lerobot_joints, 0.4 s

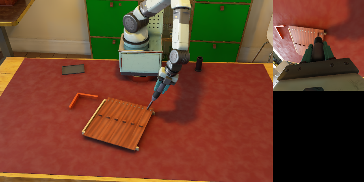R joints -55 41 -31 113 1 42 32, 376 112 179, -2 -38 -93, 8 92 -38, 34. Camera 1525 58 1129, -77 -4 -64, -5 100 -1
{"j1.pos": -54.7, "j2.pos": 41.4, "j3.pos": -30.9, "j4.pos": 113.2, "j5.pos": 1.1, "j6.pos": 42.2, "j7.pos": 32.2, "grip.pos": 36}

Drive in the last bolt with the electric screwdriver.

{"j1.pos": -42.6, "j2.pos": 31.8, "j3.pos": -24.6, "j4.pos": 120.5, "j5.pos": 6.9, "j6.pos": 34.0, "j7.pos": 20.0, "grip.pos": 1}
